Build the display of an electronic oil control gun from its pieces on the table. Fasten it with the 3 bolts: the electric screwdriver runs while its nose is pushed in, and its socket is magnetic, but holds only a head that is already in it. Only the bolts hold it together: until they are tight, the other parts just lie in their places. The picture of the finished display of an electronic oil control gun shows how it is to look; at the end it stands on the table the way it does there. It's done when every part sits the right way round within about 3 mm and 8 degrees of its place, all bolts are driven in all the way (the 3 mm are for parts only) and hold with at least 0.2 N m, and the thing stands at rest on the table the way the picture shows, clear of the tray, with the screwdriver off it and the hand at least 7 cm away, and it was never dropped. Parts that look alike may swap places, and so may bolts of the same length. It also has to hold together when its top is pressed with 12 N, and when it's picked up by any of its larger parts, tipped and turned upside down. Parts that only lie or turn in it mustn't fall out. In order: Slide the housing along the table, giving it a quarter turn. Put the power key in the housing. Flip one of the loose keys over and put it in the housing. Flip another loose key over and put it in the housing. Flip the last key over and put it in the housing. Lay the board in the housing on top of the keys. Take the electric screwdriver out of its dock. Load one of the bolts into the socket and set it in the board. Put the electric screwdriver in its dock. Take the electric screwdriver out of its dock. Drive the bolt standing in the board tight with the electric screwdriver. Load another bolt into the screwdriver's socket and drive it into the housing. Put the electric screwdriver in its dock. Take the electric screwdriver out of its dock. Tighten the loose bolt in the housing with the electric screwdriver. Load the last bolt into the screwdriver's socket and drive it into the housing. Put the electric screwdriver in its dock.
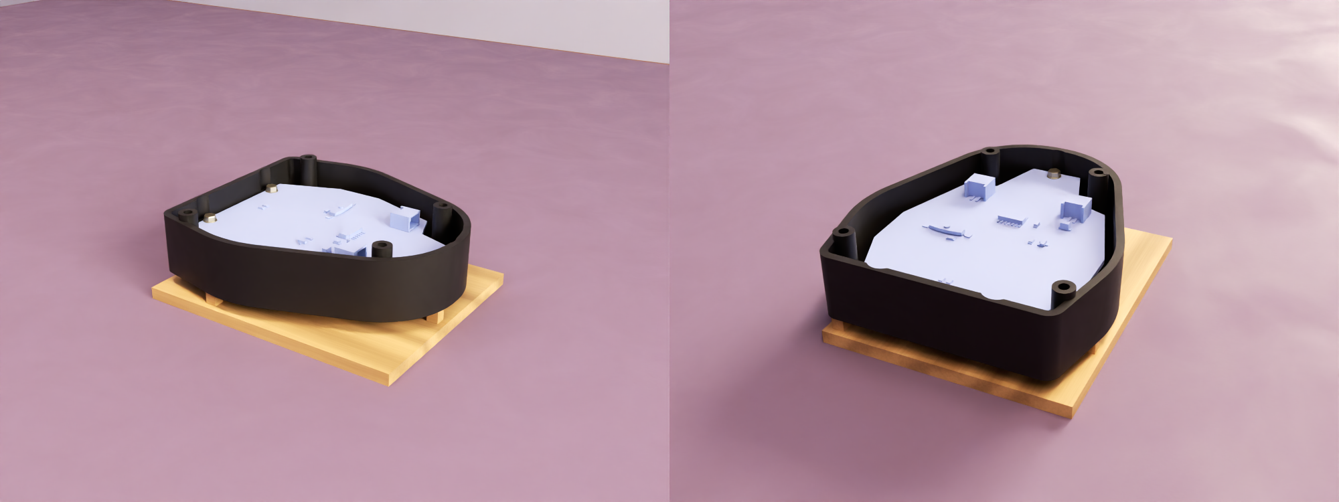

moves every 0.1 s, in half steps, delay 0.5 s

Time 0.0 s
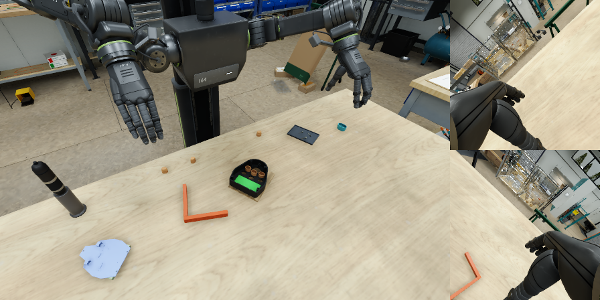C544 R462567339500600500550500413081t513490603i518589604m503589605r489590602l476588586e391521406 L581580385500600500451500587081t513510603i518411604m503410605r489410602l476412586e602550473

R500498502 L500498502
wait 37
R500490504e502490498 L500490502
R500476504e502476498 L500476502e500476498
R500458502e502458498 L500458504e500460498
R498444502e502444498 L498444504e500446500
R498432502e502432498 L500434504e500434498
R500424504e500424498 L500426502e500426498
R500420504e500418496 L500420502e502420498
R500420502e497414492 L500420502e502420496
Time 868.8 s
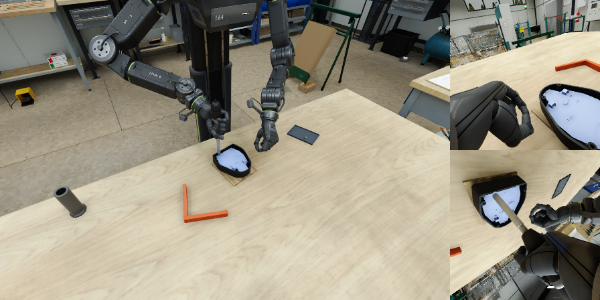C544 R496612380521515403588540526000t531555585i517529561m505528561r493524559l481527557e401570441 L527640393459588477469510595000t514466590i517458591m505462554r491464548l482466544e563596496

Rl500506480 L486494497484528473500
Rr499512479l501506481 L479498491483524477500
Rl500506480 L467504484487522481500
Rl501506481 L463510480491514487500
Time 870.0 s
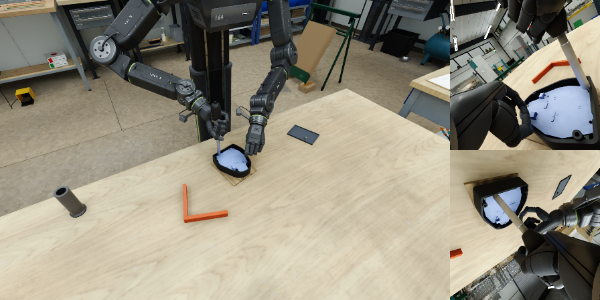C544 R496613380521515404588540526000t531555586i516529561m505528561r493524559l481527557e402571441 L518642386481593468512535593000t514466590i517458591m505462554r491464548l482466544e561592488

Rl501506480
hold
Ri500510484 Lt501493497i501506497
L500502502t501491495i501507495m500500499r500500499
Ll500499499
Rt498507495i501510484 Lt502491495i502508495m500500499
L502502502m500500499
L502504502r500499499
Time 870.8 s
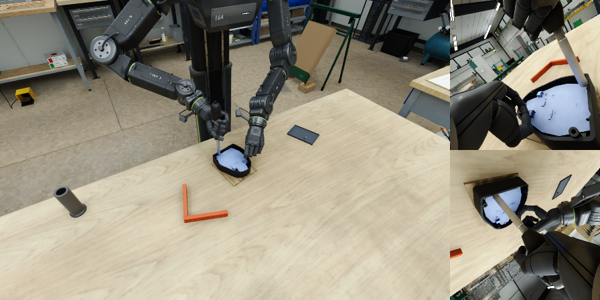C544 R496613380521515404588540526000t531555586i516529561m505528561r493524559l481527557e402571441 L518643387481593468512535593000t514466590i516458591m505462554r491464548l482466544e561592488

Rl500506480
hold
hold
Rl501506481
Rl501506480
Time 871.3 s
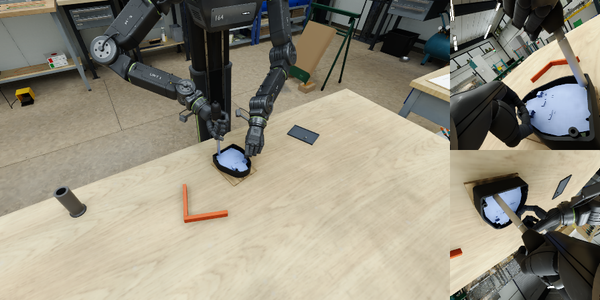C544 R496613380521515403588540526000t532555585i516529561m505528561r493524559l481527557e402571441 L518643387480593468512535593000t514466590i516458591m506462553r491464547l482465543e561592488

Rl501506481
Rl500506480 Le488506505
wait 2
Rl501506481
Rt497507496l501506480
Rl501506481 L502502502
Rl500506480
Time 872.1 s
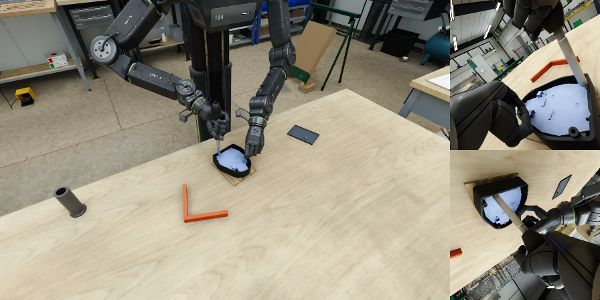C544 R496613380521515403588540526000t532555585i516529561m505528561r493524559l481527557e402571441 L518643387480593468512535593000t514466590i516458591m506462553r491464547l482465543e560593489

hold
hold
Rl501506481
Rl501506480
Rm499507481
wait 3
Rt496507496
Rm500507481
hold
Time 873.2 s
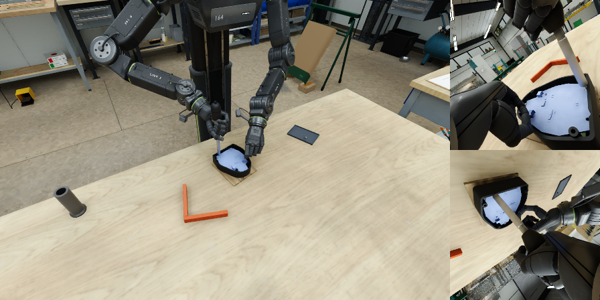C544 R496613380521515403588540526000t532555585i516529561m504528561r493524559l481527557e402571441 L518643387480593468512535593000t514466590i516458591m506462553r491464547l482465543e560593489

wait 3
Rm501507481
hold
Rt497507496
hold
hold
Rl500506480
hold
hold
Rl501506481
Rl500506480
Rm500507481l501506481
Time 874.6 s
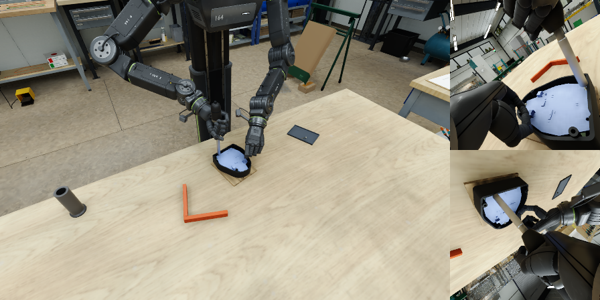C544 R496613380521515403588540526000t532555586i517529561m505528561r493524559l481527557e402571441 L518643387480593468512535593000t514466590i516458591m506462553r491464547l482465543e560593489

Rl500506480
Rl501506481
Rl500506480
Rl501506481
Rt498507496i502510484l500506480
Rl501506481
Rl500506480
Rt496507496i501510484l501506481
Rl500506480
Rl501506481
Rl500506480
Rl501506481
Rl500506480
Rl501506481
Rl500506480
Rl501506481
Rl500506480
Rm499508482l501506481
Rt497508495l500506480
Rl501506481
Rl501506480
hold
Rm500507482
hold
Ri500510484 L500504502
R502502502 L500506502
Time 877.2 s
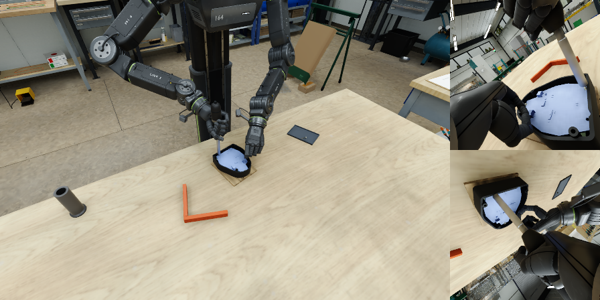C544 R496613380521515403588540526000t532555586i516529561m504528561r493524559l481527557e402571441 L518643387480593468512535593000t514466590i516458591m506462553r491464547l482465543e560593489

R502506502 L502510502
R500510502m501507482
R500510502t498507495i501510484 L502512502
R500512502
R500508502
Rt497507496 L502514500
hold
R502506502t496507496
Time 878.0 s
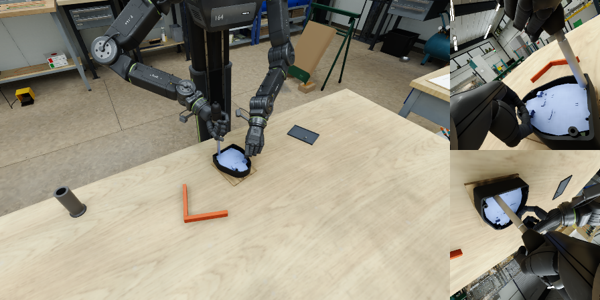C544 R496614380521515403588540526000t531555585i516529561m505528561r493524559l481527557e402571442 L518643387480593468512535593000t514465590i516458591m506462553r491464547l482465543e559593488

R502508502l500506480 L502512502
hold
R500508502t498507496
Rl501506481
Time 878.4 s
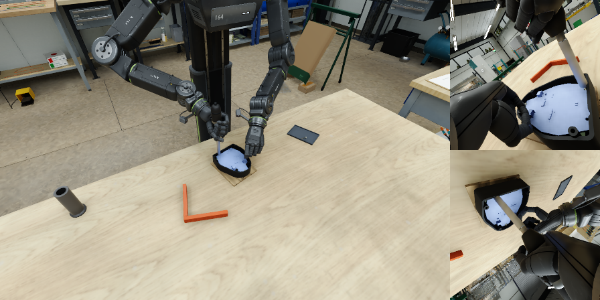C544 R496615380521515404588540526000t532555585i516529561m505528561r493524559l481527557e402572442 L518643387480593468512535593000t514465590i516458591m506462553r491464547l482465543e559593488

Rm500508481l501506480 L502514500
R500508502l501506481
Rl501506480
Rr499512479
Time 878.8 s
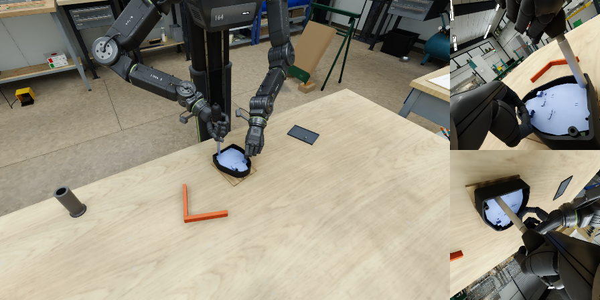C544 R496615380521516404588540526000t531555585i516529561m505528561r493523559l481527557e402572442 L518643387480593468512535593000t514465590i516458591m506462553r491464547l482465543e559593488

L502512500
R502508502
hold
R500508502 L502514502
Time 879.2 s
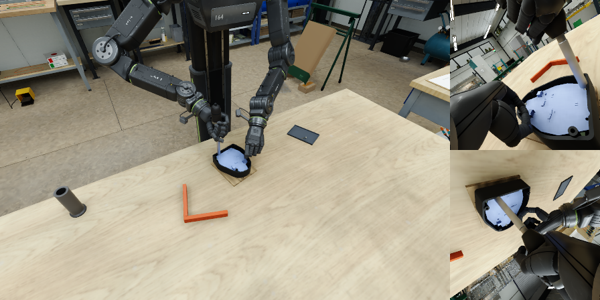C544 R496615380521515404588540526000t532555586i516529561m505528561r493523559l481527557e402572442 L518643387480593468512535593000t514465590i516458591m506462553r491464547l482465543e559593488

R500508502
hold
R500508502
R500510502t497507496
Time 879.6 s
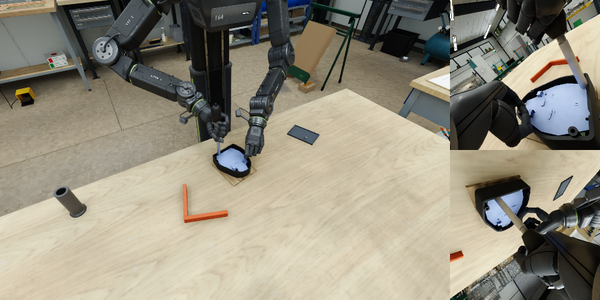C544 R496615380521516404588540526000t532555586i516529561m505528561r493524559l481527557e403572442 L518643387480593468512535593000t514465590i516458591m506462553r491464547l482465543e559593488

L502512500
Li502508495
L502514500
hold
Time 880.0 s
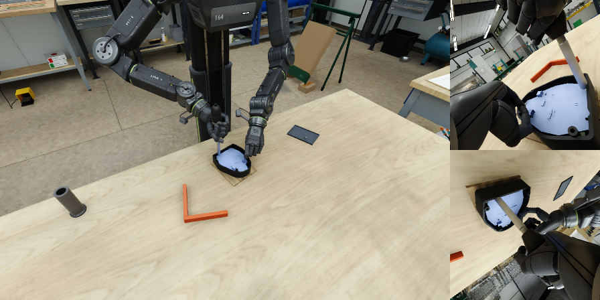C544 R496616380521516404588540526000t532555586i516529561m505528561r493524559l481527557e403572442 L518643387480593468512535593000t514465590i516458591m506462553r491464547l482465543e559593488

Ri502510484
hold
hold
Rt496508495
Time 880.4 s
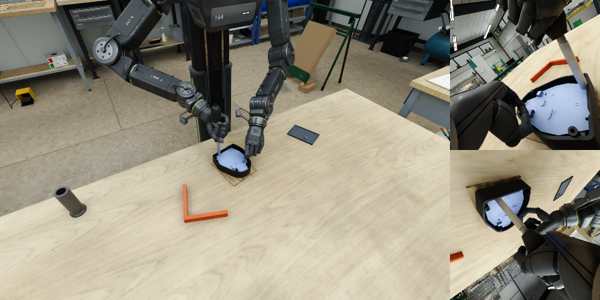C544 R496616380521516404588540526000t532555586i516529561m505528561r493523559l481527557e403572442 L518643387480593468512535593000t514465590i516458591m506462553r491464547l482465543e559593488

R502506502
Ri501510484
Re503518522 Le448520523
R500506502
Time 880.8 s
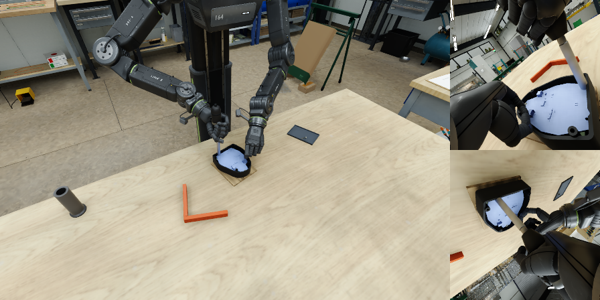C544 R496616380521516404588540526000t532555586i517529561m505528561r493523559l481527557e403572442 L518643387480593468512535593000t514465590i516458591m506462553r491464547l482465543e559593488

R500508502
hold
R502510502t497507496
hold
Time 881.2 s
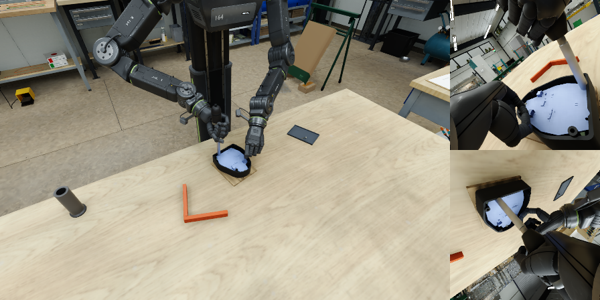C544 R496616380521516404588540526000t531555586i516529561m505528561r493524559l481527557e403573443 L518643387480593468512535593000t514465590i516458591m506462553r491464547l482465543e557594489

hold
hold
R500508502
hold
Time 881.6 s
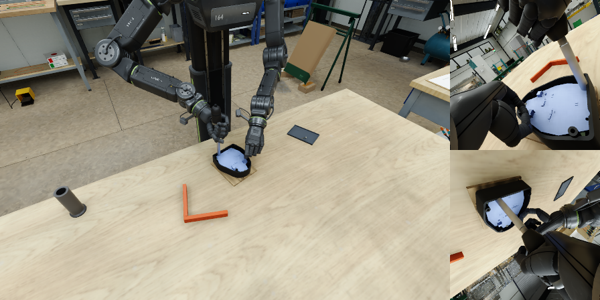C544 R496616380521516404588540526000t531555586i516529561m505528561r493523559l481527557e403574444 L518643387480593468512535593000t514465590i516458591m506462553r491464547l482465543e553595491

hold
hold
R505498490494502500500t495508496i499505484m501505484r500509482l503502485 L502502498t502495498i501506497
R504494494t492511496i500503490m500504491r500506489l503501492 Lt503498500i501505496
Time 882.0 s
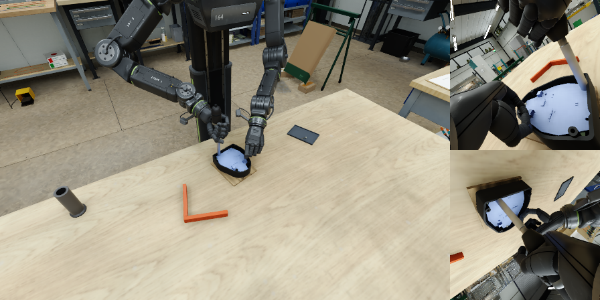C544 R496616380521516404588540526000t531555586i516529561m505528561r493523559l481527557e403574444 L518643387480593468512535593000t514465590i516458591m506462553r491464547l482465543e553595491

Rt486519494i501502489m501502493r501502492l501500498 Lt503501503i500500499m500500502r500501501l501501501
Ri501501489m501501491r501498494l502499501 Lt502505504i499497501m500501504r500502504l501501503
R502494504494500494500t487519494i501500489r502496497l501498502 Lt502504504i499498501m500501506r500502505l501502504
Ri501500490r502494498l501499500 Lt503501503i500501499r500501504
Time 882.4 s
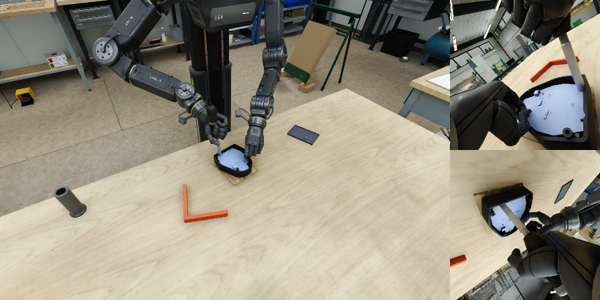C544 R495617380522518404587541527000t542538590i516534561m504531558r491531554l480533544e402572442 L518643387481593468512534593000t512460586i517461590m506462552r492463547l481465543e553596491

Rt492514494i501500489m501500490r502493497l502498500 Lt503501502i500502498
Rt492513494i501500488m501498490r502493499 Li500501499
Rt492513493i501501487m501500488r502491497 Lt503502503
Rt492514493m502498488r503490497l503497500
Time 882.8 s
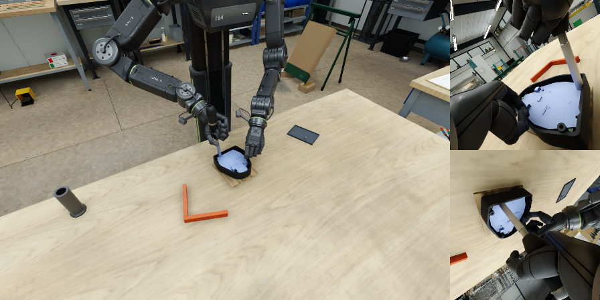C544 R495617380521517404586543526000t535545589i517535563m504535561r490538550l480534545e402572442 L518643386481593468512535593000t512459586i516460591m506463556r492465550l482466546e553595491

Rt493514493i501501486m502500487r503489496
Rt493514492i501502485m502500486l504496500
Rt493514492r504488496 Lr500500501l500500501
Rt493515491i502502484m502501485 Lm500500501
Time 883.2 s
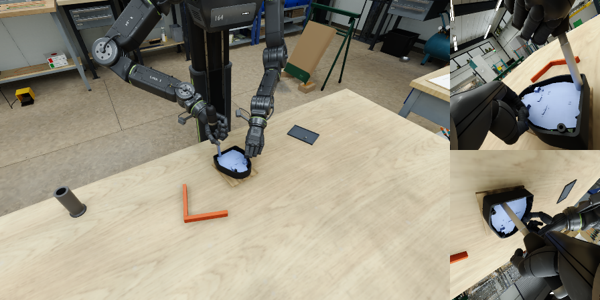C544 R495617380521516404586544526000t533549588i517535563m504535561r490538551l479535545e402572442 L518643386481593468512535593000t512459586i516460591m506463559r492466552l482467547e553595491

Rr505487496l505495500
Ri502502483m503501484r505486496
Rt494516490r506486496l506495500
Rt494515491i501502482m503502483r506485495l506494500
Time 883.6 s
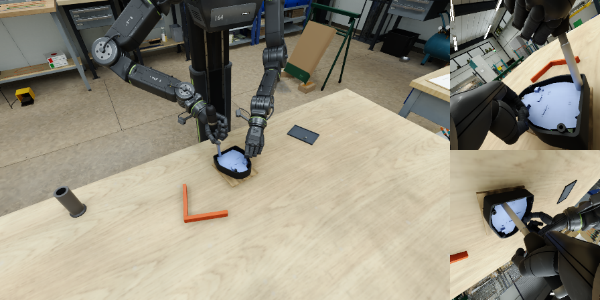C544 R495617380521516404586544527000t532550587i517535563m504535561r490538551l479535545e402572442 L518643386481593468512535593000t512459586i516460591m506463559r492466552l482467547e553595491

Rr507485495
Ri501501481m502503482r507486497l506494501
Rt493514492r508485494l507494501
Rm502503481r508486496
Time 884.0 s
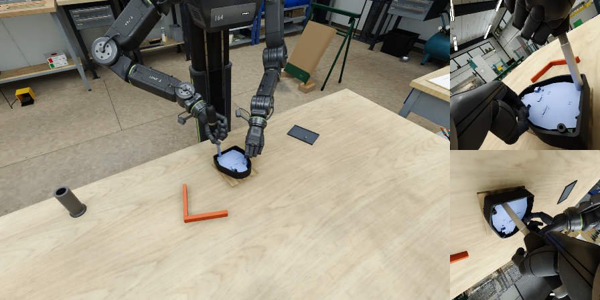C544 R495617380521516404585545527000t533551587i517535563m504534561r490538551l480534545e402572442 L518643386481593468512535593000t512458586i516460591m506463560r492466553l482467548e553595491

Rt493515491
Rt493514492r508486495l507494502
Rt493515491r509486495
Rt493514492r509486494
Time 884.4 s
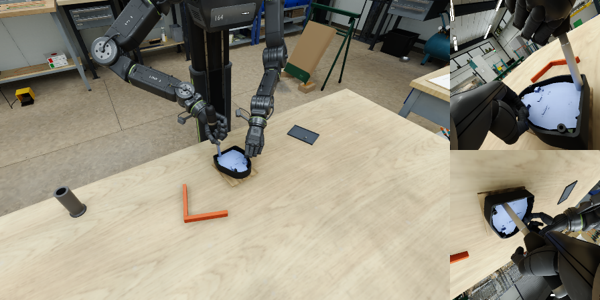C544 R495617380521517404585545527000t534551587i517535563m504534560r490538551l480534545e402571441 L518643386481593468512535593000t512458586i516460591m506463560r492466553l482467548e553595491

Rt493515491i500502481l508494502
Rt492514492
Rr510486494
Rt492513493
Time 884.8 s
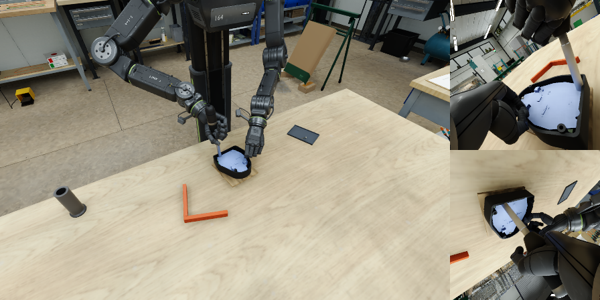C544 R495617380521517404585545527000t535551586i518534563m505534560r490538551l480534545e402571441 L518643386481593468512535593000t512458586i516460591m506463560r492466553l482467548e553595491

Rl508494502
Rt492514492
Rt492513493
Ri499502481
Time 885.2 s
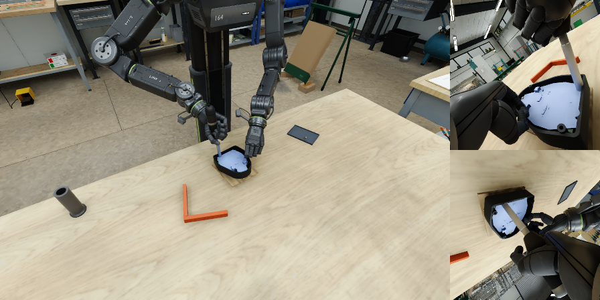C544 R495617380521517404585545527000t536551586i518534562m505534560r490538551l480534545e402571441 L518643386481593468512535593000t512458586i516460591m506463560r492466553l482467548e553595491

Rr511486494l508494503
hold
Rt492512494
Rl509495503
hold
Rl507494503
Rt492512494r511487494
Rl506494503
